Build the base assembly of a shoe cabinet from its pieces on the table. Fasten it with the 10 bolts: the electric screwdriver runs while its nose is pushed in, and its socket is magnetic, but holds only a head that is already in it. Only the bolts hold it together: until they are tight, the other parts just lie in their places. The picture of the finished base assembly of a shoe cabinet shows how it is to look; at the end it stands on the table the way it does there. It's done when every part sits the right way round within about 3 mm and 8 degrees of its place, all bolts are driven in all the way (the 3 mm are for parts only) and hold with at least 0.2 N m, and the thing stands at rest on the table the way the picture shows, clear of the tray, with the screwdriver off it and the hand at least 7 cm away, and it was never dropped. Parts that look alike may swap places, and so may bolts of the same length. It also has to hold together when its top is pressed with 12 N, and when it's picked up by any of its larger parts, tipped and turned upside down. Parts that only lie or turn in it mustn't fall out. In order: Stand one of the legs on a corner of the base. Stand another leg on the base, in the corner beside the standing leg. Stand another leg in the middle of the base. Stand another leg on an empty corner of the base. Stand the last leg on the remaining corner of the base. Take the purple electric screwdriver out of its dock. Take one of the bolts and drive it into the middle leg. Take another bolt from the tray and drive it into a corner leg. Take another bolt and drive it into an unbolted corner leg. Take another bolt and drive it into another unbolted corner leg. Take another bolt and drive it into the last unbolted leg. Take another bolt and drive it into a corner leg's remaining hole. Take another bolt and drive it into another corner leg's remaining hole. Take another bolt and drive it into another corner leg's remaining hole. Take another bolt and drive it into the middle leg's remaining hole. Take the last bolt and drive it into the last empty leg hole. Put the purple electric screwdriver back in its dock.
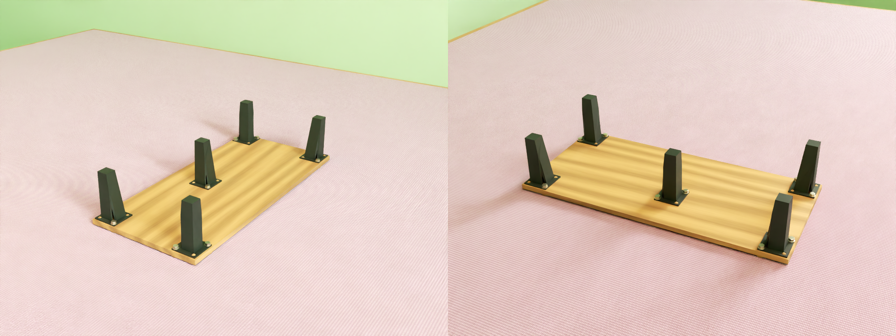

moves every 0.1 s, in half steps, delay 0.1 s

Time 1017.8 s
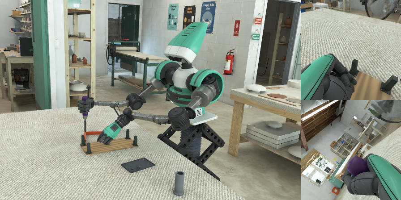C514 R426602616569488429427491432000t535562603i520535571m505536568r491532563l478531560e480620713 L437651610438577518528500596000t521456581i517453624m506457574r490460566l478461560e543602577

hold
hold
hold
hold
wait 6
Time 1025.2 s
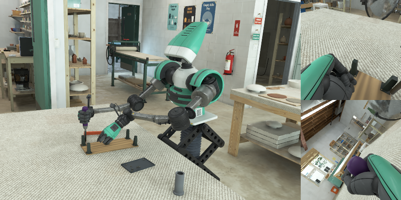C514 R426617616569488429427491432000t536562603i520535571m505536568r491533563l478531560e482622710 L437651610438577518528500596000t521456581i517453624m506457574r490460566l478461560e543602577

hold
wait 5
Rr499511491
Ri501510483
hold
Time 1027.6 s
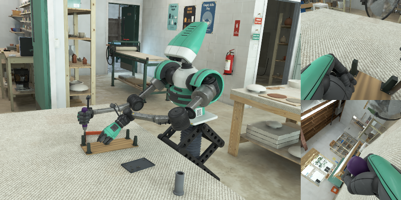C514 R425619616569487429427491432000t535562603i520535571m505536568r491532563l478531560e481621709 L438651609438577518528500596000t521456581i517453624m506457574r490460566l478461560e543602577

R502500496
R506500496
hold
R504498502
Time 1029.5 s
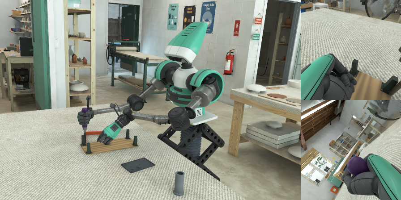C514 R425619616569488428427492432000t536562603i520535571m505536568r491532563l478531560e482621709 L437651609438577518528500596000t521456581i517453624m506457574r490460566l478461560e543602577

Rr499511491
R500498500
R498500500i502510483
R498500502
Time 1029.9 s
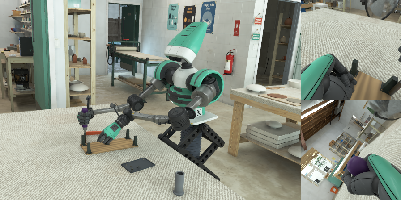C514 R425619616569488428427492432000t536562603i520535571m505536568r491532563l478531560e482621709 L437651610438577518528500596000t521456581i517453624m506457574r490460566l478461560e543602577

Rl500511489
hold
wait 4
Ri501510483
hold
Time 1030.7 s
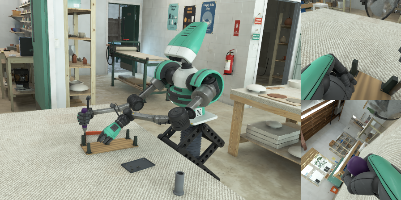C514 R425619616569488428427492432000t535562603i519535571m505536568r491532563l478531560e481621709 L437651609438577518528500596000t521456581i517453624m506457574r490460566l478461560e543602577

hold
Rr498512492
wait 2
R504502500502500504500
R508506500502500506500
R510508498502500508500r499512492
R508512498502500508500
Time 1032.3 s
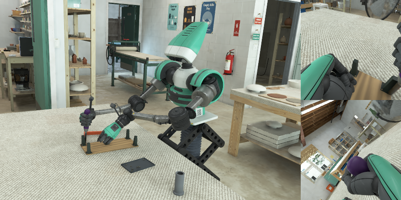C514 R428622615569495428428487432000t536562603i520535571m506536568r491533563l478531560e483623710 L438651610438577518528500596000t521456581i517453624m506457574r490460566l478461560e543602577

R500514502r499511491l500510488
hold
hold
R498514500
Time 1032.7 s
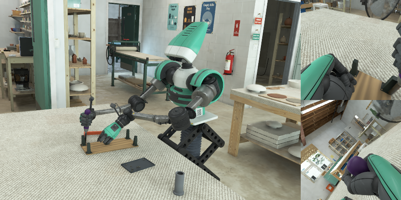C514 R429622615570495428428487432000t536562603i520535571m506536568r491532563l478531560e483623710 L438651610438577518528500596000t521456581i517453624m506457574r490460566l478461560e543602577

hold
R498516500
hold
hold
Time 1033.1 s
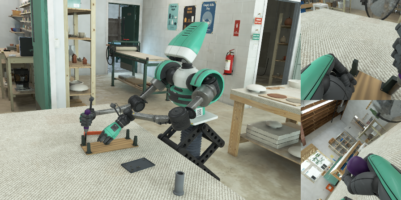C514 R429622615569495428428487432000t536562603i520535571m506536568r491532563l478531560e483623710 L438651610438577518528500596000t521456581i517453624m506457574r490460566l478461560e543602577

R498516502
R498518504m500509489
hold
hold
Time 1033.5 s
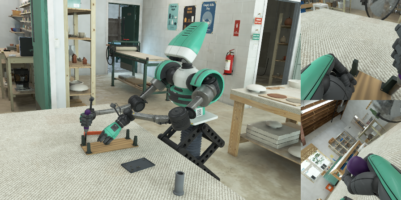C514 R429623615569496428428486432000t536562603i520535571m505536568r491532563l478531560e483623710 L438651610438577518528500596000t521456581i517453624m506457574r490460566l478461560e543602577

hold
hold
Rl500511489
hold
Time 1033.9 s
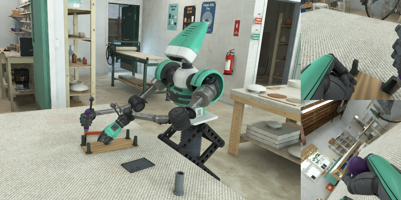C514 R429623615570496428428486431000t536562603i520535571m505536568r491532563l478531560e483623710 L438651610438577518528500596000t521456581i517453624m506457574r490460566l478461560e543602577

hold
Rr499512492
hold
hold
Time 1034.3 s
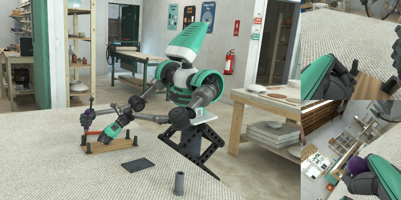C514 R429623615570496428429486431000t536562603i520535571m505536568r491532563l478531560e483623710 L438651610438577518528500596000t521456581i517453624m506457574r490460566l478461560e543602577

Ri502510484
hold
hold
hold
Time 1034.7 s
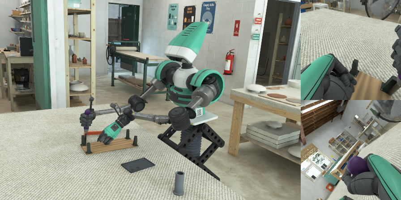C514 R429623615570496428429486431000t536562603i520535571m505536568r491533563l478532560e483623710 L438651610438577518528500596000t521456581i517453624m506457574r490460566l478461560e543602577

Rl499510488
Rr498511492
hold
hold
hold
Rm501509488
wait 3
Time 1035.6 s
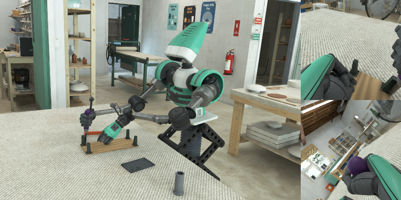C514 R429623615570496428428486431000t536562603i520535571m506536568r491532563l478531560e483623710 L438651610438577518528500596000t521456581i517453624m506457574r490460566l478461560e543602577

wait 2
R496516502500500494500
R496518502498500492500
R494516502r499511491
R494512502
R496510500
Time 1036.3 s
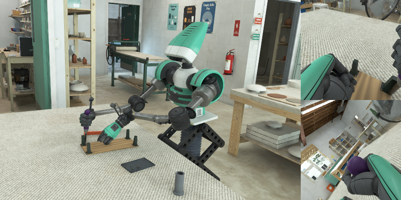C514 R428623615570494428428487431000t536562603i520535571m506536568r491532563l478531560e483622709 L438651610438576518528500596000t521456581i517453624m506457574r490460566l478461560e543602577

hold
hold
hold
Rr499512492l500511488
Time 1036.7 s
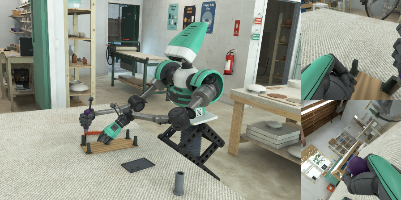C514 R428623615569494428428488432000t536562603i520535571m506536568r491532563l478531560e483622710 L438651610438577518528500596000t521456581i517453624m506457574r490460566l478461560e543602577

hold
hold
hold
hold
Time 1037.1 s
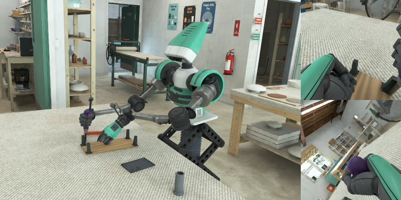C514 R428623615569494428428487432000t536562603i520535571m506536568r491532563l478531560e483622709 L438651610438577518528500596000t521456581i517453624m506457574r490460566l478461560e543602577

hold
Rm500509488
hold
hold
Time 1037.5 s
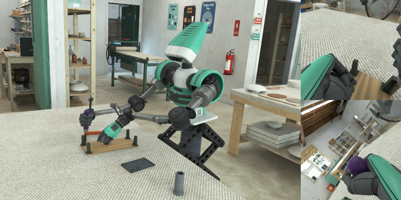C514 R428623615569494428428487432000t536562603i520535571m505536568r491532563l478531560e483622709 L438651610438577518528500596000t521456581i517453624m506457574r490460566l478461560e543602577

hold
hold
hold
Ri501510483l499511489
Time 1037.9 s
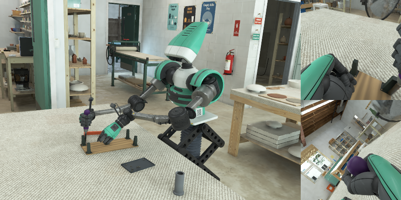C514 R428623615569494428428487432000t536562603i520535571m505536568r491532563l478531560e483622709 L438651610438577518528500596000t521456581i517453624m506457574r490460566l478461560e543602577

hold
hold
hold
hold
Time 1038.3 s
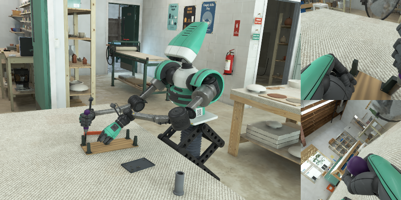C514 R428623615569494428428488432000t535562603i519535571m505536568r491532563l478531560e483622709 L438651610438577518528500596000t521456581i517453624m506457574r490460566l478461560e543602577

Rr498511491
hold
hold
hold
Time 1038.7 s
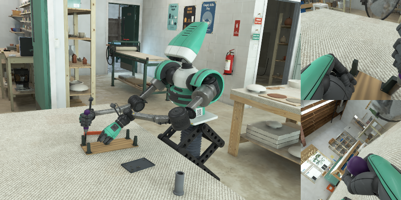C514 R428623615569494428428488432000t535562603i519535571m505536568r490532563l478531560e483622709 L438651610438577518528500596000t521456581i517453624m506457574r490460566l478461560e543602577

hold
hold
hold
Ri502510484r499512492
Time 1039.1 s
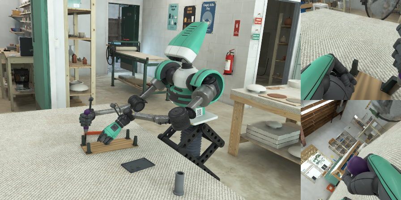C514 R428623615569494428428488432000t535562603i519535571m505536568r490532563l478531560e483622710 L438651610438577518528500596000t521456581i517453624m506457574r490460566l478461560e543602577

hold
hold
hold
hold
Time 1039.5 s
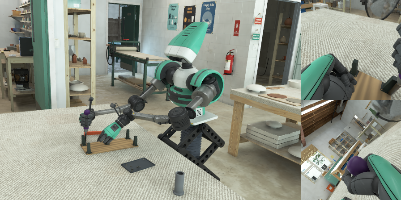C514 R428623615569494428428488432000t535562603i520535572m505536568r491532563l478531560e483622709 L438651610438577518528500596000t521456581i517453624m506457574r490460566l478461560e543602577

hold
Rl500510488
hold
hold
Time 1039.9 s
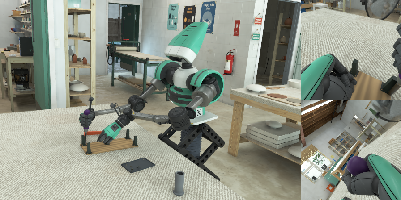C514 R428623615569494428428488432000t535562603i520535572m505536568r491532563l478531560e483622709 L438651610438577518528500596000t521456581i517453624m506457574r490460566l478461560e543602577

hold
hold
hold
hold
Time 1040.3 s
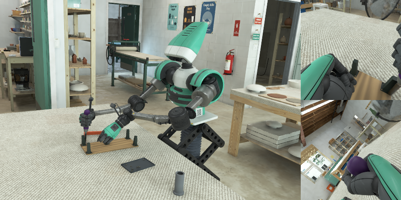C514 R428623615569494428428487432000t535562603i520535571m505536568r491532563l478531560e483622709 L438651610438577518528500596000t521456581i517453624m506457574r490460566l478461560e543602577

Ri502510483
hold
hold
hold
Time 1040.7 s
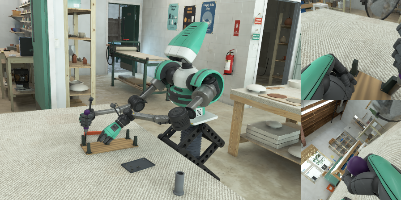C514 R428623615569494428428487432000t536562603i520535571m505536568r491532563l478531560e483622709 L438651610438577518528500596000t521456581i517453624m506457574r490460566l478461560e543602577

hold
Rm501509489
hold
hold
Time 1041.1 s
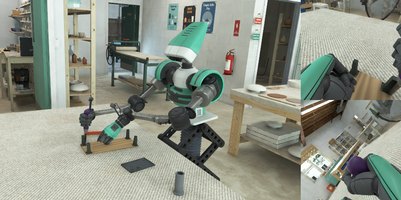C514 R428623615569494428428487432000t536562603i520535571m505536568r491532563l478531560e483622709 L438651610438577518528500596000t521456581i517453624m506457574r490460566l478461560e543602577

hold
hold
hold
hold
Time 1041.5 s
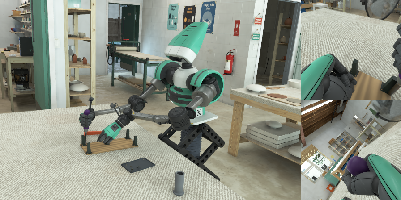C514 R428623615569494428428487432000t536562603i520535571m506536568r491532563l478531560e483622709 L438651610438577518528500596000t521456581i517453624m506457574r490460566l478461560e543602577

hold
R500512502498500496500r499511491
R502510510494500498500
R509508518488500502500
R515508522484500507500
R521510523484500511500
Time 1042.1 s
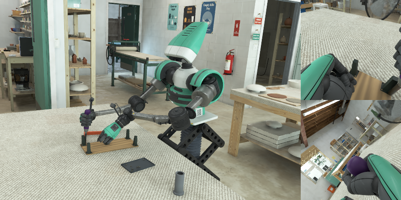C514 R429622617570492429429482432000t536562603i520535571m506536568r491532563l478531560e485624710 L438651610438577518528500596000t521456581i517453624m506457574r490460566l478461560e543602576

R525512523486498514500e516516511
R529516519487498516500
R529520517489500516500
R529520517489500516500
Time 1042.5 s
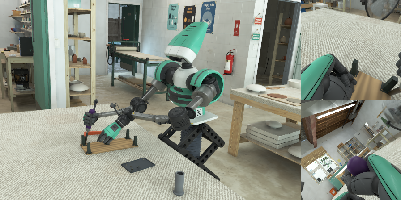C514 R434623621571494430432469434000t536562603i520535571m506536568r491532563l478531560e487627712 L438651610438577518528500596000t521456581i517453624m506457574r490460566l478461560e543602576

R525510515490500512500
R518498511
R500476502502500492500m500509488
R482452493509500480500
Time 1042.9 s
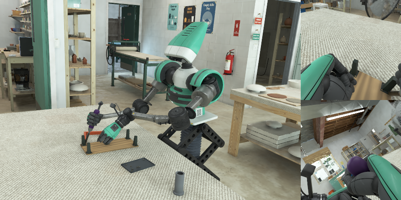C514 R439624624571497430435458436000t536562603i520535571m506536568r491532563l478531560e491630714 L437651609438577518528500596000t521456581i517453624m506457574r490460566l478461560e543602576

R470436487513500476500l500511489e474482511
R467436485515500473500
R465438483517500471500r498512492
R465444481517500473500
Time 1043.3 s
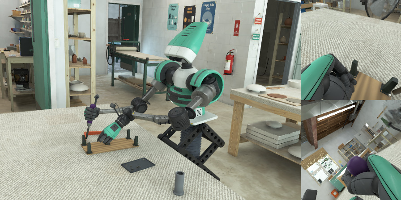C514 R433613622571491430430474433000t536562603i520535571m505536568r491532563l478531560e487627716 L438651610438577518528500596000t521456581i517453624m506457574r490460566l478461560e543602577

R471454483513502480500
R482468489508502486500
R492482494r499512492
R498494498502500498500
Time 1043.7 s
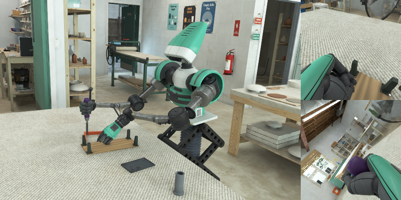C514 R427604618568485429427492432000t536562603i520535571m505536568r490532563l478532560e482622715 L437651609438577518528500596000t521456581i517453624m506457574r490460566l478461560e543602576

hold
hold
Rl499510489
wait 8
Rm501509489
hold
hold
Rl500511488
hold
hold
Rr499511491
hold
hold
Rm501509488
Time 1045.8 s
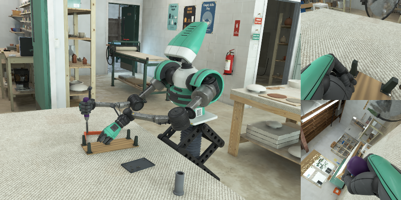C514 R427604618568485428427493432000t536562603i520535571m506536568r491532563l478531560e482622715 L437651610438577518528500596000t521456581i517453624m506457574r490460566l478461560e543602577

hold
hold
hold
hold
Rr499512492
hold
hold
hold
hold
hold
hold
hold
Ri501510484
Rm500509488
hold
hold
hold
hold
hold
hold
hold
Ri502510483
hold
hold
hold
hold
hold
hold
hold
hold
hold
hold
Rm501509489
hold
hold
hold
hold
hold
Rr498511491
hold
Rm501509488
hold
hold
hold
Rr499512492
Ri502510484l499511489
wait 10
Rm500509488
hold
hold
hold
Rl500510488
hold
hold
hold
hold
hold
hold
hold
Rr499512491
Rm501509488
hold
hold
hold
Rr499512492
hold
hold
hold
Ri503510483
hold
hold
Ri502510483l500511489
hold
hold
hold
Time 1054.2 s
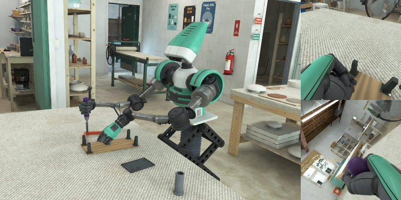C514 R427604618568485428427493432000t536562603i520535571m506536568r491532563l478532560e482622715 L437651610438577518528500596000t521456581i517453624m506457574r490460566l478461560e543602577

hold
hold
hold
hold
hold
hold
Ri501510483
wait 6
Ri502510483
hold
hold
hold
hold
hold
Rr498511491l499510488
hold
hold
hold
Rm500509489
hold
Rr499512492
hold
hold
hold
Rl500511489
hold
hold
hold
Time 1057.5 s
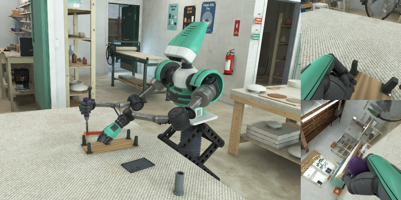C514 R427604618568485428427493432000t536562603i520535571m506536568r491532563l478531560e482622715 L437651610438577518528500596000t521456581i517453624m506457574r490460566l478461560e543602577

Rm501509489
hold
hold
hold
hold
hold
hold
Rm501509488
Rr499512491
hold
hold
hold
hold
hold
Rr499512492
hold
hold
hold
hold
hold
hold
Rl500510488
Rm500509488
hold
hold
hold
hold
hold
hold
hold
hold
hold
hold
Rm501509488
hold
hold
Rr499511491
hold
hold
hold
hold
hold
hold
hold
hold
Rr498512492
Rl500511489
hold
hold
hold
hold
hold
hold
Rr499512492
hold
hold
Rl499510489
hold
hold
hold
hold
hold
hold
hold
hold
hold
hold
Rr499511491
Rl500511488
hold
hold
hold
Rm500509489
Ri503510484
Rr499512492
hold
hold
hold
Ri502510484
hold
hold
hold
hold
hold
hold
Ri501510483m501509488
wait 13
Ri502510484
hold
Rl500511489
hold
hold
hold
hold
hold
Rl499510489
hold
Ri502510483r498511491
hold
hold
hold
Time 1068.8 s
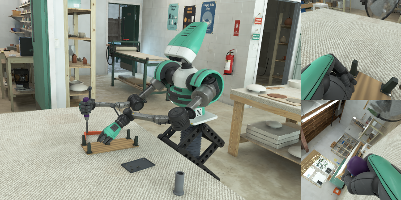C514 R427604618568485428427493432000t536562603i520535571m506536568r491532563l478531560e482622715 L437651610438577518528500596000t521456581i517453624m506457574r490460566l478461560e543602577

hold
hold
Rr499512492
Rl500510488
hold
hold
hold
hold
hold
hold
hold
hold
Rl500511489
hold
hold
hold
hold
hold
hold
Rr499512491
hold
hold
hold
hold
hold
hold
Rr499512492
hold
hold
hold
hold
hold
hold
hold
hold
hold
hold
hold
Rl499510488
hold
hold
hold
hold
hold
hold
hold
hold
hold
Rr499511491l500511489
hold
hold
hold
hold
hold
hold
hold
hold
hold
Rm500509489
Rr498512492
hold
hold
hold
hold
hold
hold
Rr499512492
Rm501509488
hold
hold
hold
Rl500510488
hold
hold
hold
hold
hold
Rr499511491
hold
hold
hold
hold
hold
Rr499512492
hold
hold
hold
hold
hold
hold
hold
hold
hold
Rl500511489
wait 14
Rl499510489
hold
hold
hold
hold
hold
hold
hold
hold
hold
hold
hold
hold
Rl500511488
hold
hold
hold
hold
hold
L502498500500502500500
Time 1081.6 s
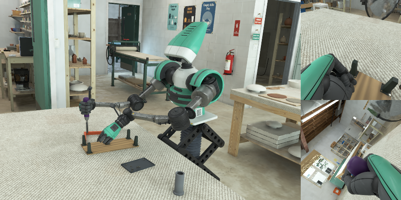C514 R427604618568485428427493432000t536562603i520535571m505536568r491532563l478531560e482622715 L437651610438577518528500596000t521456581i517453624m506457574r490460566l478461560e543602577

L502496496500510498500
Rr498511491 L504494492498520494500
L508492488496534490500
Ri501510484 L510492486494544488500
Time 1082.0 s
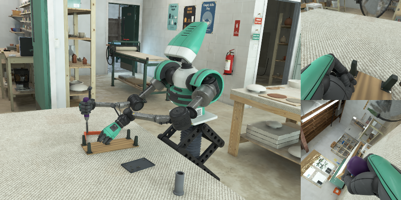C514 R427604618568485428427493432000t536562603i520535571m505536568r490532563l478531560e482622715 L438650608445579525541500591000t521456581i517453624m506457574r490460566l478461560e546600573

L509490484492550486500e525460463
R502494500 L507490484490552486500
R506488502502498502500 L507492484490552486500
R516486503504494506500r499512492 L509492484490552488500
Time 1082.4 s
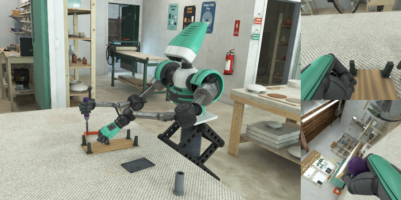C514 R427603618568485429427493432000t535562603i519535571m505536568r490532563l478531560e482622715 L440649606462585535568500574000t521456581i517453624m506457574r490460566l478461560e549594567

R538494511509484516500 L510490486488552490500e507456482
R563508518513476526500 L510490486486552490500
R579516527515470530500 L510490486486552492500
R587520533513466532500e497500538 L512490486486554494500
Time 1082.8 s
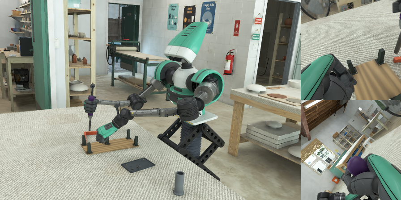C514 R437604621578498437437489423000t535562603i519535571m505536568r491532563l478531560e481622719 L443648603482591537590500544000t521456581i517453624m506457574r490460566l478461560e551586564

R589520535511464536500i502510483 L512490488484554497500
R589520533509464536500 L512490490484552497500
R583520533505466536500 L512490492484552499500
R581522531503466536500 L512490490484554501500
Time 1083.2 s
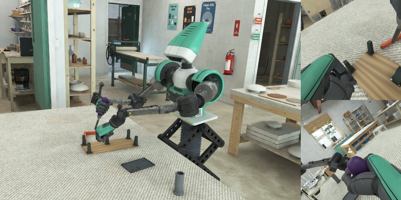C514 R455609628588522458461484409000t535562603i519535571m505536568r491532563l478531560e482623726 L446647600498595531600499508000t521456581i517453624m506457574r490460566l478461560e550581563

R581524531501464536500 L512492490482554501500
R585524529499464536500 L512492490482552503500
R587522527495464536500e507502520 L514492490484552505500e492504506
R589522529493464536500 L514492490484554507500
